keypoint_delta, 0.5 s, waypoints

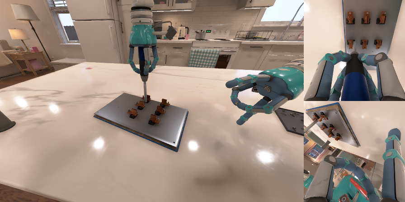R 216 155 209, -81 57 -10, 12 0 -99, 0, tips 0 -5 110, 82 0 120, 0 6 110, -75 0 122. L -26 108 356, 1 100 -2, 33 -2 -94, 23, tips 0 19 122, 18 0 122, 0 -18 121, -19 0 121. Base. Camera 261, 0 56 83, 100 0 0

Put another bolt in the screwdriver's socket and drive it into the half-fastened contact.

R490498499500501501500501501t500503498i502500498m500492494r499500500 L500504500495500513505500485t500474483i463502469m499537468r538502467 B500500500
